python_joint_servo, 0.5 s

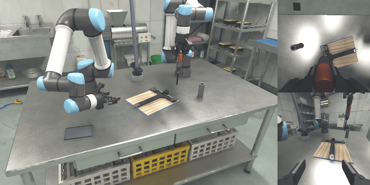R joints -26 27 104 55 56 8, 464 -318 138, -49 85 -21, 87 50 0, 85. L joints 21 -4 98 96 89 22, 449 121 317, 2 -1 -100, 0 -100 1, 35. Camera 1451 -522 700, -82 31 -48, 35 94 0
right.servo_j([-0.446, 0.474, 1.811, 0.967, 0.983, 0.140])
right.gripper.move(0.085)
left.servo_j([0.373, -0.061, 1.717, 1.682, 1.560, 0.376])
left.gripper.move(0.035)

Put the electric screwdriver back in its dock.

left.servo_j([0.135, -0.180, 1.769, 1.612, 1.566, 0.139])
left.gripper.move(0.000)
